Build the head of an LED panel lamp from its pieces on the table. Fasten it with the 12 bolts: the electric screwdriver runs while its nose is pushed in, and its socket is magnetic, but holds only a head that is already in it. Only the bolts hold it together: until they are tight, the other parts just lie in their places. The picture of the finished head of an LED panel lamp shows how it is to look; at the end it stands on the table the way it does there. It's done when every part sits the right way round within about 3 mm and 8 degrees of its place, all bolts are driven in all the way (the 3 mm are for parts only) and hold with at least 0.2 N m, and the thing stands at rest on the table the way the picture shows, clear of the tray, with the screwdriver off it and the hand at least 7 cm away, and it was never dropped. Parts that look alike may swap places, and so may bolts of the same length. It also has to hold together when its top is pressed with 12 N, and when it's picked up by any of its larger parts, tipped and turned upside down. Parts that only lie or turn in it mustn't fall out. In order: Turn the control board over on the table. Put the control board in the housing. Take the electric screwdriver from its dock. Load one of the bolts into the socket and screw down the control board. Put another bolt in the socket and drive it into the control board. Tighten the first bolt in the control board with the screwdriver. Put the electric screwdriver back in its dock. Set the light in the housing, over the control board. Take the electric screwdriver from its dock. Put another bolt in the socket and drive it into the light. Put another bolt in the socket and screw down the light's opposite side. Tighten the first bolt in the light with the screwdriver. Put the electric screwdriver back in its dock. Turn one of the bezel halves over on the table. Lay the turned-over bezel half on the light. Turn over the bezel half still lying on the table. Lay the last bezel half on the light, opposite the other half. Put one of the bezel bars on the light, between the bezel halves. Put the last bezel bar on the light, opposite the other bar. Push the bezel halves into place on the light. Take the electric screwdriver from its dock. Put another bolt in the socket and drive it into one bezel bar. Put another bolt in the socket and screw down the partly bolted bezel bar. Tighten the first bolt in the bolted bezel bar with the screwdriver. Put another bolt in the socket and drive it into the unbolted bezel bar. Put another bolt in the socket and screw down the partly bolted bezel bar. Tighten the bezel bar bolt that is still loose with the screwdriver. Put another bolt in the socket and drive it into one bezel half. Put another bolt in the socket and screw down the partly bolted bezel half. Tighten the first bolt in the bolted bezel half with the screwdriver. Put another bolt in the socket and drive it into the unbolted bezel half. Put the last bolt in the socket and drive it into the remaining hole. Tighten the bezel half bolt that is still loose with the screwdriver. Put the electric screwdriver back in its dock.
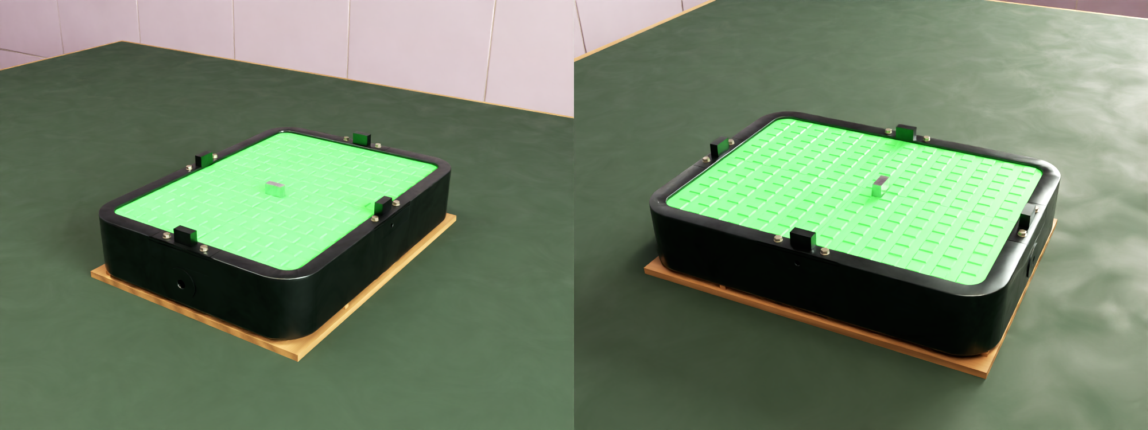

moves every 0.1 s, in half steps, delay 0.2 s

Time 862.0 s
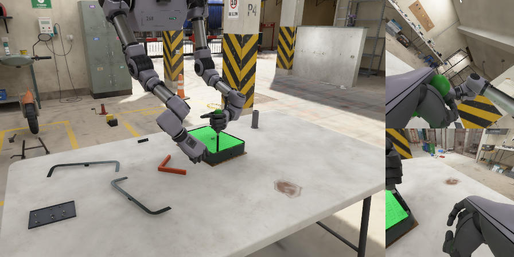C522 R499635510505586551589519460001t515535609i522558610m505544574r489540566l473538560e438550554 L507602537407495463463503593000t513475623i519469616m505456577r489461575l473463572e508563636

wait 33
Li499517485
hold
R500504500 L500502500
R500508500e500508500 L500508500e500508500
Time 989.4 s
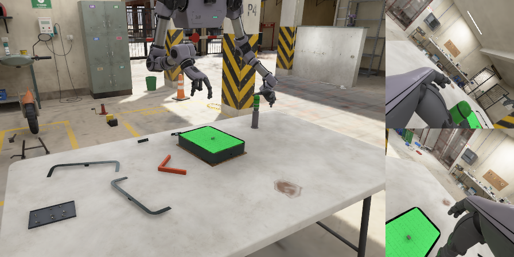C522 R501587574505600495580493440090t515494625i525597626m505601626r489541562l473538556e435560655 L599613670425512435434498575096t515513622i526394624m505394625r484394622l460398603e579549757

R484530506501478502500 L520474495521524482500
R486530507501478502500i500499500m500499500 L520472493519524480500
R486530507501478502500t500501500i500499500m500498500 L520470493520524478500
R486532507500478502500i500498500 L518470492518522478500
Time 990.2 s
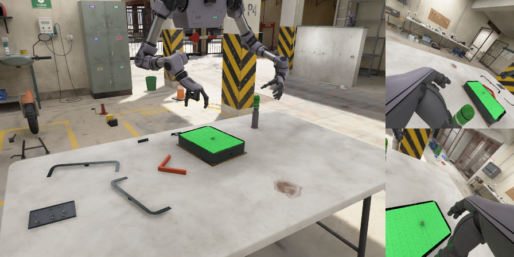C522 R495600577503600497595497469084t515498625i525594626m505599626r489541562l473538556e422555649 L607603669419552472461489591096t515513622i526394624m505394625r484394622l460398603e591540762

R483536510501476504500i500499500 L508468485510514467500
R484536508501474502500t500501500i500499500 L507468481509510465500
R482534506501474502500i500499500m500499500 L505470479507506465500
R484534506501476502500t500501500i500499500 L505472479505504464500
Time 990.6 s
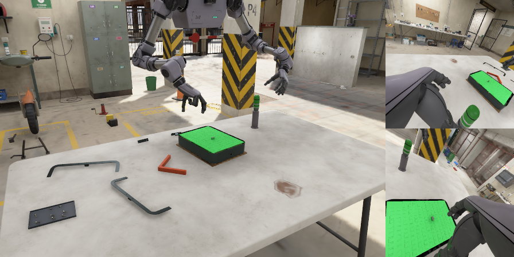C522 R492608580500600498599499486081t515499625i525593626m505597626r489541562l473538556e421554646 L609597667432572485469490594096t515513622i526394624m505394625r484394622l460398603e592539763

R484534506501478504500i500499500m500499500 L503472478505500464500
R484532506499478504500i500499500m500499500 L502472476503498464500
R484530506500478502500t499501500i500499500m500499500 L498472475503496462500
R486528507501478502500i500499500m500499500 L498474475503494462500
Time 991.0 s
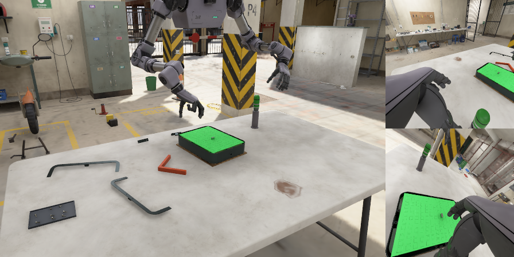C522 R489615581498600498600502504079t516500625i525592626m505596626r489541562l473538556e421554644 L611591662453588489468495595096t515513622i526394624m505394625r484394622l460398603e587543762

R486528507501478504500t500501500 L498476473505492464500
R488530507501480502500i500499500m500499500 L500476473505490464500
R488528505501482502500 L500478475505490464500
R488524505501482502500t500501500i500499500m500499500 L499482477506490468500
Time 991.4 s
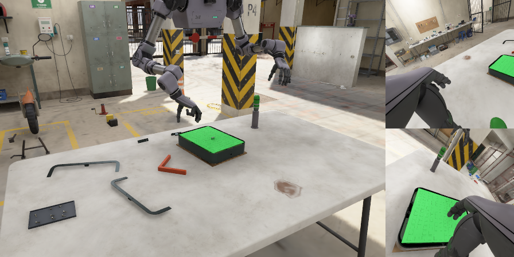C522 R486621583497600498598504520077t515501625i525591626m505595626r489541562l473538556e423555642 L612586656479597489463502593096t515513622i526394624m505394625r484394622l460398603e571554752

R490520506500484502500 L499486479505490472500
R493514504500488502500i500499500m500499500 L499490485505494481500
L498496493
R500502500t500501500i500499500m500499500
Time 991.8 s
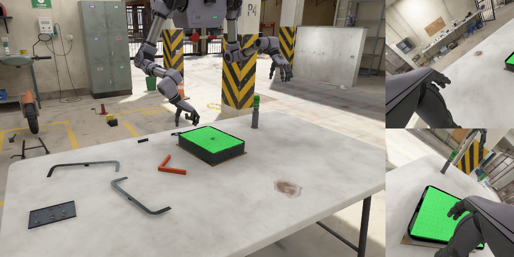C522 R483626584496600498595505532075t515502625i524590626m505594626r489541562l473538556e426555641 L613582652501600491457509590096t515513622i526394624m505394625r484394622l460398603e553562736

hold
L498502500500500500500
Ri500499500m500499500
hold
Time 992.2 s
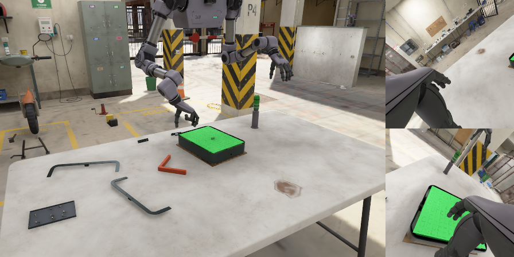C522 R483627584495600498594505534073t515503625i524589626m505593626r489541562l473538556e426556641 L613581652503600492457508590096t515513622i526394624m505394625r484394622l460398603e552562735

Rt500501500
hold
B500498501
Ri500499500m500499500 B501491503
L500500500 B504481508
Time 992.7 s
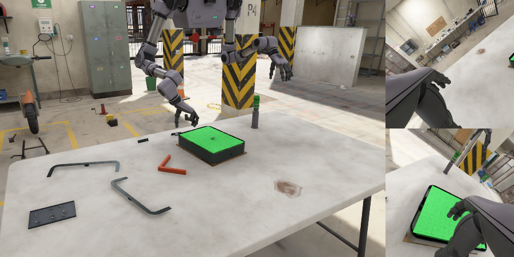C522 R483627584495600498594505534072t515504625i524589626m505592626r489541562l473538556e426556641 L613582652503600492457509590096t515513622i526394624m505394625r484394622l460398603e551562735

B506469513
Rt500501500 B508458517
Rm500499500 B510449520
Ri500499500 B511443523
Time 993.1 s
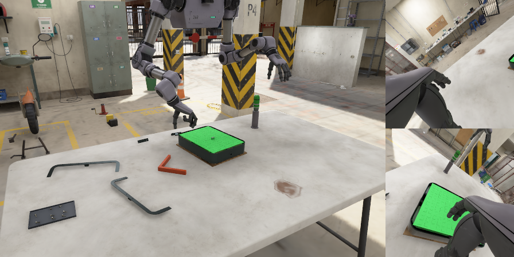C522 R480627576495600498593505536071t515504625i524588626m505592626r489541562l473538556e419556629 L608581648504600492454509589096t515513622i526394624m505394625r484394622l460398603e542562728

B512438525
B513436526
Rt500501500 B513435527
B513436526
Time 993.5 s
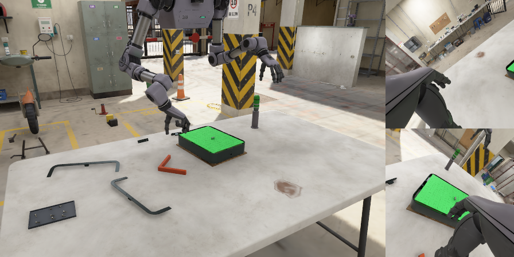C522 R470627556495600498590505543069t516505625i524587626m505591626r489541562l473538556e406556604 L593582637504600492448509585096t515513622i526394624m505394625r484394622l460398603e522562711

Ri500499500m500499500 B512441524
B511446522
B509455518
B506465514
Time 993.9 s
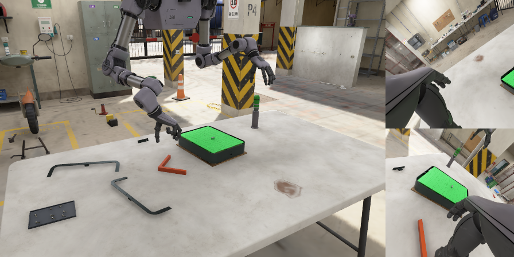C522 R462627534496600497587505549068t516505625i524587626m505590626r489541562l473538556e395556578 L579582624505600493442509581096t515513622i526394624m505394625r484394622l460398603e502562693

Rt499501500 B504475511
Ri500499500m500499500 B502486506
B501493503
B500490504
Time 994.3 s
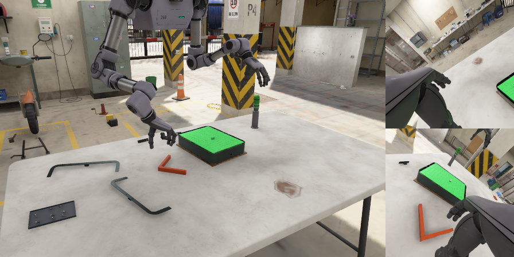C522 R459627522496600497585505553068t515506625i524586626m505590626r489541562l473538556e391556566 L571582616505600493439509579096t515513622i526394624m505394625r484394622l460398603e494562685

Rt500501500 B499478509
B499465515
B499453520
Ri500499500m500499500 B499445524
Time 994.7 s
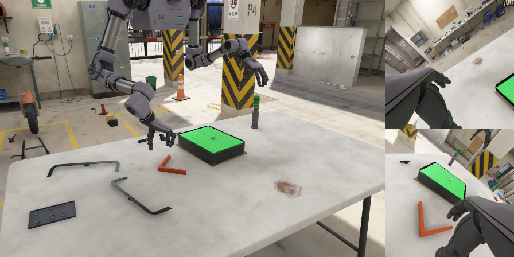C522 R457627519496600497584505554066t515506625i524586626m505589626r489541562l473538556e387556559 L568581615505600493437509577096t515513622i526394624m505394625r484394622l460398603e487562680

B498439527
B498434529
Rt500501500 B499434529
B499433529
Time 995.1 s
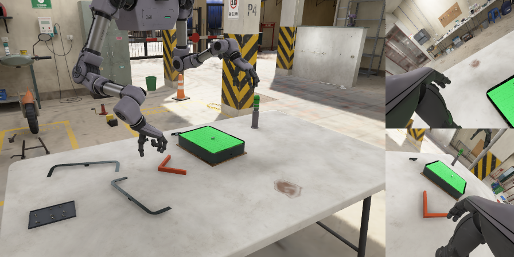C522 R449627501496600497580505560065t515507625i524585626m505589626r489541562l473538556e376556536 L553582605506600493432509573096t515513622i526394624m505394625r484394622l460398603e467562664

B499437527
Ri500499500 B499442525
Rm500499500 B499451522
B499460518
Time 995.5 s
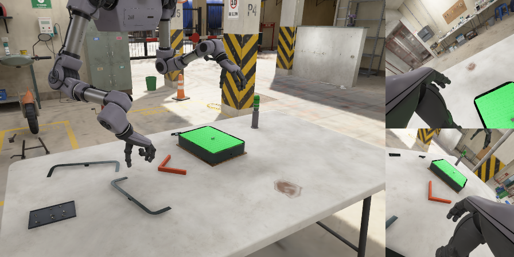C522 R441627481496600496574505567064t515507625i524585626m505589626r489541562l473538556e366556509 L536582593506600494426509567096t515513622i526394624m505394625r484394622l460398603e446562645

Rt500501500 B499471513
B499482508
Ri500499500
Rt500501500m500499500
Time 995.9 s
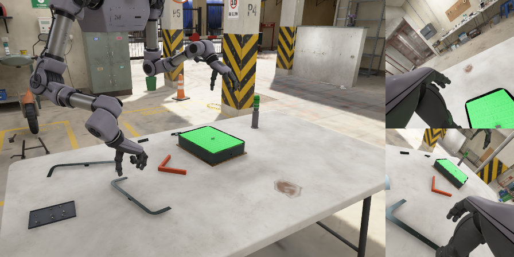C522 R438627469496600496571505570063t515508625i524584626m505588626r489541562l473538556e362556496 L527582585506600494423509563096t515513622i526394624m505394625r484394622l460398603e436562635

hold
hold
Rt500501500i500499500
hold
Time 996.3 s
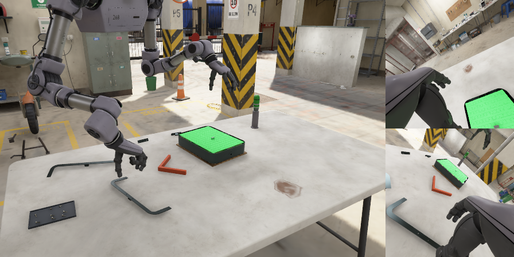C522 R438627469497600496571505570062t515508625i524583626m505587626r489541562l473538556e362556496 L527582585507600494423509563096t515513622i526394624m505394625r484394622l460398603e436562635

Rm500499500
hold
Rt500502500i500499500
Rm500499500
hold
Ri500499500m500498500
Rt500501499
R500508500t500502499i500498499m500498499
R500520500t500502499i500497499m500498499
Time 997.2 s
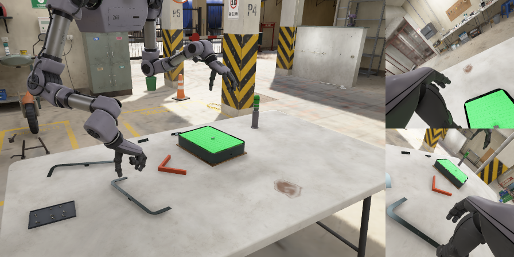C522 R438627468496600496571505570057t515511625i524581626m505585626r489541562l473538556e362556496 L527582585506600494423509563096t515513622i526394624m505394625r484394622l460398603e436562635

R502540499t500503500i500497500m500497500
R504560499
R505574497t500503500i500498500m500498500
R505578495i500498500m500498500
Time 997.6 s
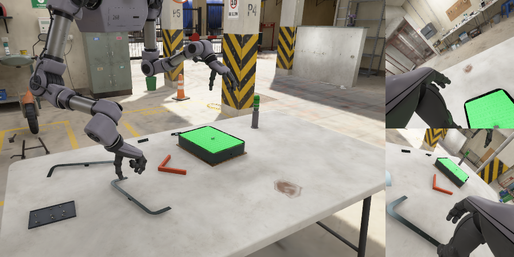C522 R438633468496600496571505570051t515514624i523578625m505582625r489541562l473538556e367558498 L527582585506600494423509563096t515513622i526394624m505394625r484394622l460398603e436562634

R503572495t500502500i500498500m500498500
R502556499t500502500i500498500m500498500
R500534500t500502500i500498500m500498500
Rt500502500i500498500m500498500
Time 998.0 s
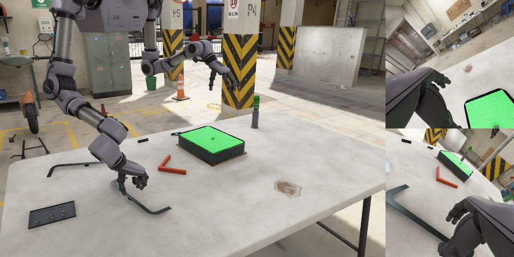C522 R439649467497600497571505570046t515516624i523576625m505579625r489541562l473538556e377560498 L527582585507600494423509563096t515513622i526394624m505394625r484394622l460398603e436562634

R498502500t500502500i500498500m500498500
Rt500502500i500498500m500498500
Rt500502500i500498500m500498500
Rt500502500i500498500m500498500
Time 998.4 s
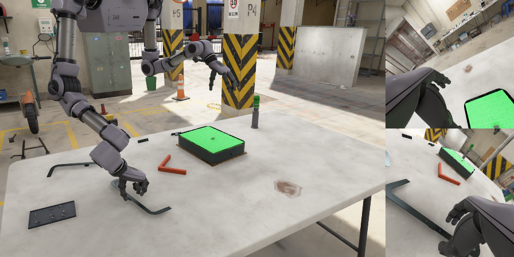C522 R439652467497600496571505570042t516518624i523573625m505577625r489541562l473538556e378560498 L527582585506600494423509563096t515513622i526394624m505394625r484394622l460398603e436562635

Rt500502500i500498500m500498500
Rt500502500i500498500m500498500
Rt500502500i500498500
Rt500502500m500498500
Rt500502500i500498500
Rt500502500m500498500
Rt500502500i500498500
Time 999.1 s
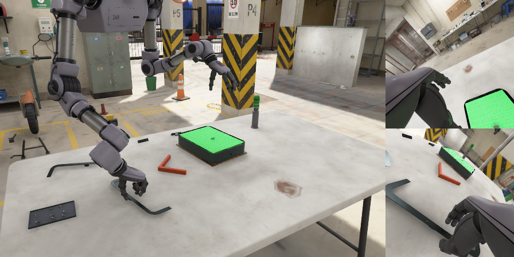C522 R439652467496600496571505570032t516523624i522568625m505572625r489541562l473538556e378560498 L527582585506600494423509563096t515513622i526394624m505394625r484394622l460398603e436562635

Rt499502500m500498500
Rt499502500i500498500
Rt500502500m500498500
Rt500502500i500498500m500498500
Rt500502500
Rt500502500m500498500
Rt500502500
Rt499500500i500502500m500498500r500499504l500499504
Rt500499500
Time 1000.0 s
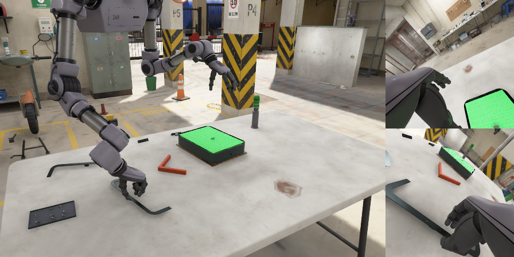C522 R439652467496600496571505570023t515528624i522565625m505567625r489541562l473538556e378560498 L527582585506600494423509563096t515513622i526394624m505394625r484394622l460398603e436562635

Rt500499500
Rr500500501
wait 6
R500504500
R498510501
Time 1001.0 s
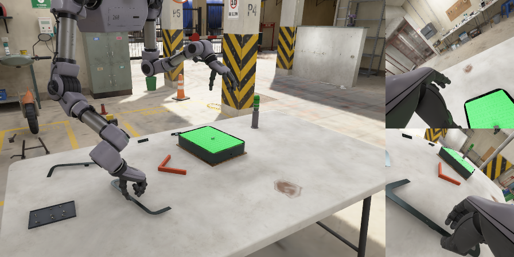C522 R439652467496600496571505570024t515527624i522567625m505566625r489540566l473538560e378560498 L527582585506600494423509563096t515513622i526394624m505394625r484394622l460398603e436562635

R497516503
R497522503
R499522504
R500518502
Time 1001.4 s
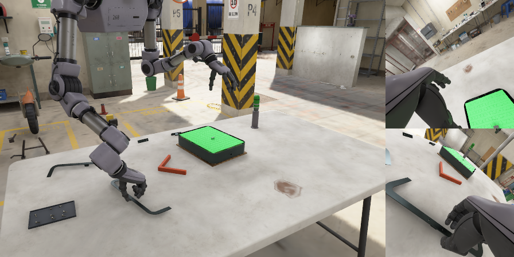C522 R438655468496600496571505570024t515527624i522567625m505566625r489540566l473538560e380560498 L527582585506600494423509563096t515513622i526394624m505394625r484394622l460398603e436562635

R500510500
R500504500
hold
hold
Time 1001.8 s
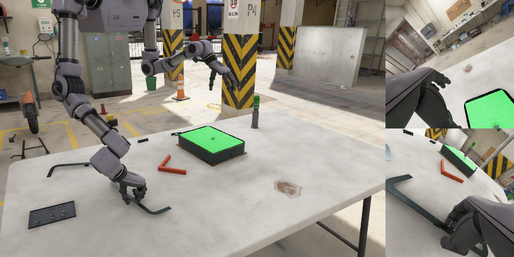C522 R438658468496600496571505570024t515527624i522567625m505566625r489540566l473538560e382560498 L527582585506600494423509563096t515513622i526394624m505394625r484394622l460398603e436562634

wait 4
R500502500
hold
R500502500
R500502500
R500502500
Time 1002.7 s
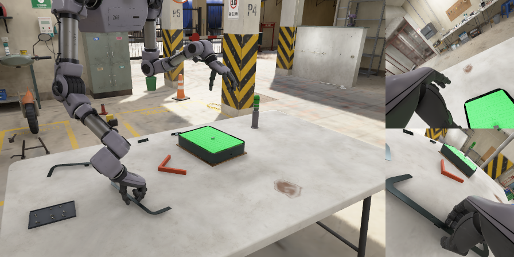C522 R438658468496600496571505570024t515527624i522567625m505566625r489540566l473538560e382560498 L527582585506600494423509563096t515513622i526394624m505394625r484394622l460398603e436562635

hold
hold
Ri500500501
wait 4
Rt500502500i500497500m500498500
Ri500498500m500499500
Rt501508498i500495499m500497499r500500499l500500499
Rt501516495i499491497m500493497r500500497l500500497
Rt502521493i499488496m500490496
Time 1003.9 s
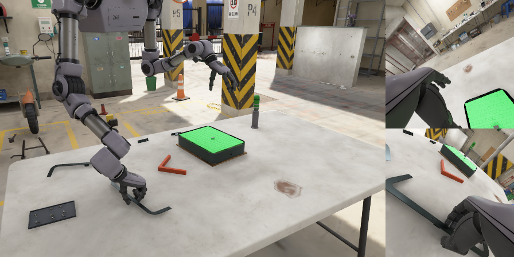C522 R438658468497600497571505570021t515529624i522565626m505565625r489540566l473538560e382560498 L527582585506600494423509563096t515513622i526394624m505394625r484394622l460398603e436562635

Rr500500497l500500497
Rt501509497i500494498r500500497l500500498
Rt501506498i500494499m500497500l500500498
Rt501507498r500500497l500500498
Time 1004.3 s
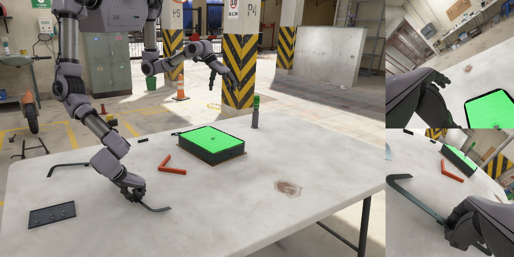C522 R438658468496600496571505570000t516546619i521556623m505555621r489540562l473538556e382560498 L527582585506600494423509563096t515513622i526394624m505394625r484394622l460398603e436562635

Rt501508497i499493498m500497500l500501498
Ri499492497m500496499r500501497l500501498
Rt501509496i499491497l500501498
Rr500501498l500501498
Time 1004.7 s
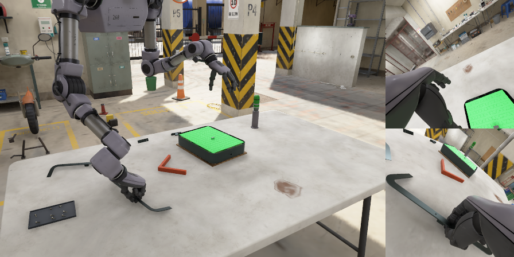C522 R438658468496600496571505570000t516547620i521556624m505553622r489540559l473538553e382560498 L527582585506600494423509563096t515513622i526394624m505394625r484394622l460398603e436562635

Rm500497499r500501499
Rt502510496i499491497r500501499l500501499
Rm500496499r500501499
hold
Rt502511496i499490497r500501500
hold
Rm500496498
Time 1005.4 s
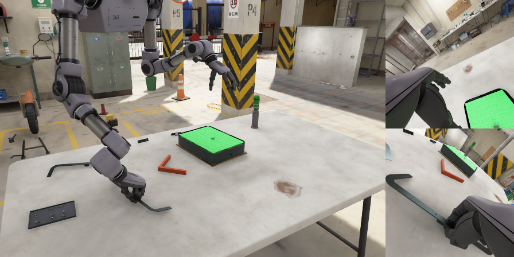C522 R438658468496600496571505570000t516546621i521555625m505551622r488543556l472540551e382560498 L527582585506600494423509563096t515513622i526394624m505394625r484394622l460398603e436562635

Rt502513495i499489496m500495498
hold
R500498500
R500496500i499488496m500495498
R500490500497500503500t502514494i499488495
R502482500491500510500
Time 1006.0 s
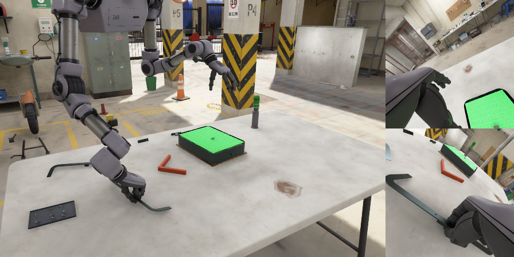C522 R438658468496600496571505570000t516547621i521555625m505551623r488543556l472540551e382560498 L527582585506600494423509563096t515513622i526394624m505394625r484394622l460398603e436562635

R505476505484500515500i499488495m500495497
R507472506478500521500
R506468508475500525500
R508464508473500526500
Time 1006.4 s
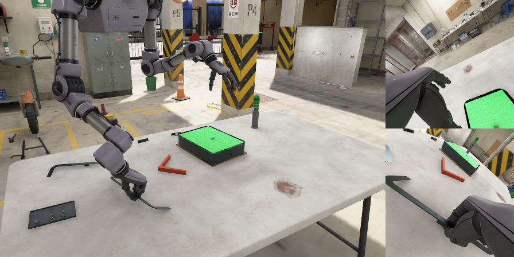C522 R438654468488599488570517569000t516547622i521554625m505550623r488543556l472540551e380562504 L527582585506600494423509563096t515513622i526394624m505394625r484394622l460398603e436562635

R508464508473500524500
R512468511476500523500
R517478516483500519500
R525492523491500510500
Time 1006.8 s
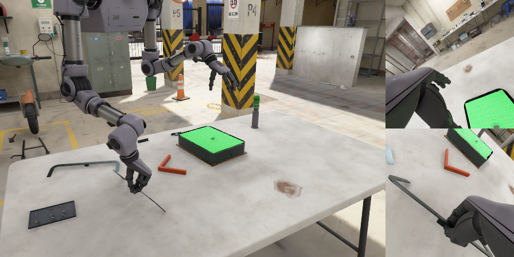C522 R439646469471591471565541564000t516547622i521554625m505550623r488543556l472540551e385563515 L527582585506600494423509563096t515513622i526394624m505394625r484394622l460398603e436562634

R530502528
R531508532503498497500
R531510532508498492500
R530512530513500487500
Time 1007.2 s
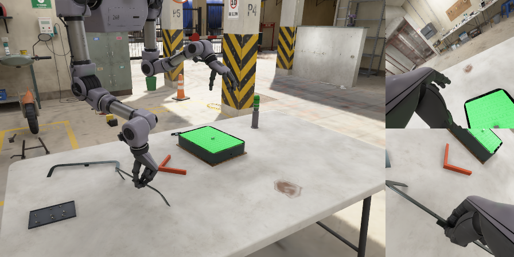C522 R444645474465587466562549561000t516547622i521554625m505550623r488543556l472540551e391564521 L527582585507600494423509563096t515513622i526394624m505394625r484394622l460398603e436562634

R530510530516500485500
R530508530516500483500
R528508527516500485500
R521506522513500487500
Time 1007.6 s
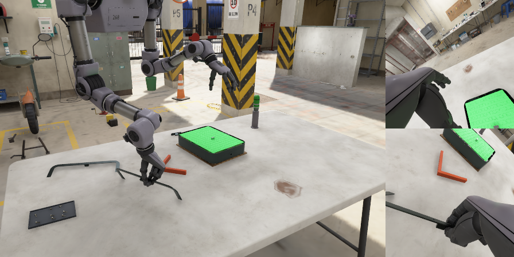C522 R451647481474593474566537566000t516547622i521554625m505550623r488543556l472540551e393564521 L527582585506600494423509563096t515513622i526394624m505394625r484394622l460398603e436562634

R499500498500500500500
hold
hold
hold
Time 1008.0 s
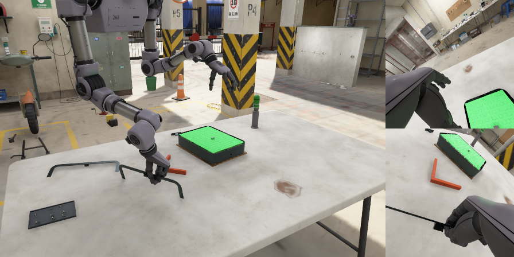C522 R454648483478595478567531567000t516547622i521554625m505550623r488543556l472540551e393564521 L527582585506600494423509563096t515513622i526394624m505394625r484394622l460398603e436562635

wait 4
R507500506503500497500
R513500513506500493500
R514500512506502493500
hold
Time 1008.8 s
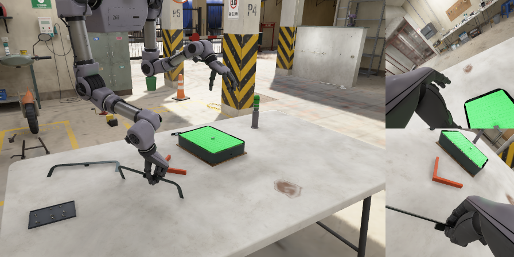C522 R454648484479596480568529568000t516547622i521554625m505550623r488543556l472540551e393564521 L527582585506600494423509563096t515513622i526394624m505394625r484394622l460398603e436562635

R502500500502500499500
hold
hold
hold
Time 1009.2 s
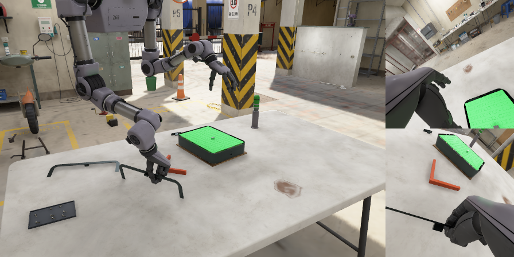C522 R456648485482597482569526568000t516547622i521554625m505550623r488543556l472540551e393564521 L527582585506600494423509563096t515513622i526394624m505394625r484394622l460398603e436562635

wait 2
R500502500
R500506502502500499500
R501508502503500497500
R503510503505500495500
R503514505505500495500
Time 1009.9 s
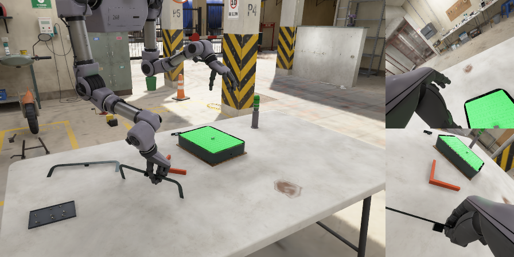C522 R456649485483597483569524568000t515547622i521554625m505550623r488543556l472540551e393564520 L527582585506600494423509563096t515513622i526394624m505394625r484394622l460398603e436562635

R498498500498500501500
hold
hold
hold
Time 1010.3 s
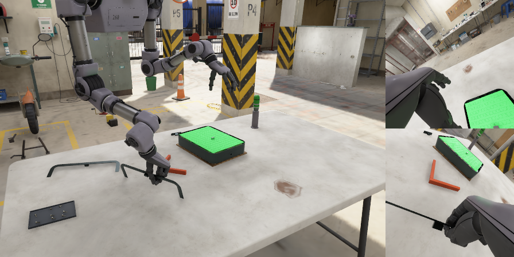C522 R456649485484597483569524568000t515547622i521554625m505550623r488543556l472540551e393564520 L527582585506600494423508563096t515513622i526394624m505394625r484394622l460398603e436562635

hold
hold
hold
hold
R500500502
